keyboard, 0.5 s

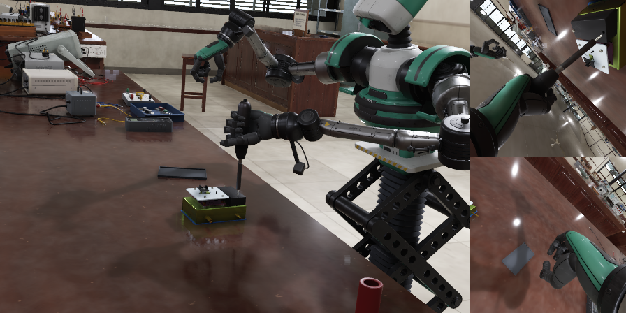R -65 262 1796, 0 100 0, -93 0 -36, 5, tips 18 32 107, 18 62 108, 7 43 75, -10 40 66, -21 39 59. L -14 324 1383, -95 11 -28, 26 -16 -95, 0, tips 35 -64 103, 20 -39 66, 6 -38 66, -9 -34 62, -22 -32 59. Base. Camera 540, 2 26 97, 100 -8 0

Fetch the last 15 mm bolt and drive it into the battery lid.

L> a1 f7 w1
